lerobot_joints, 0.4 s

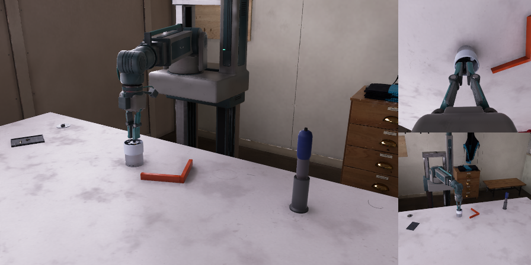R joints -18 89 30 28 -1 -86 -161, 552 155 99, 5 0 -100, 2 100 0, 8. Torso joints 605. Base. Camera 1387 972 515, -78 -53 -34, -56 83 0
{"j1.pos": -17.8, "j2.pos": 89.0, "j3.pos": 29.7, "j4.pos": 28.3, "j5.pos": -1.2, "j6.pos": -86.4, "j7.pos": -161.2, "grip.pos": 8, "t1.pos": 605.0, "forward.pos": 0.0, "left.pos": 0.0, "turn_left.pos": 0.0}

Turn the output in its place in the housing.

{"j1.pos": -17.8, "j2.pos": 88.8, "j3.pos": 30.1, "j4.pos": 28.7, "j5.pos": -1.2, "j6.pos": -86.2, "j7.pos": -161.1, "grip.pos": 23, "t1.pos": 604.8, "forward.pos": 0.0, "left.pos": 0.0, "turn_left.pos": 0.0}
